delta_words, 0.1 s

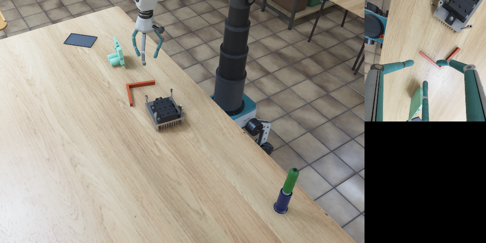R -142 992 1337, -4 100 -1, -92 -4 -40, 67, tips 0 -40 199, 34 20 199, -34 20 199. Base. Camera 1141, 1 72 69, 100 -1 0

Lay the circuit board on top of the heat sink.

R left 45 up 7 away 47 tipaway 1 ccw 1 tipright 3 open 10t500495500i505503500m495503500 B500500500
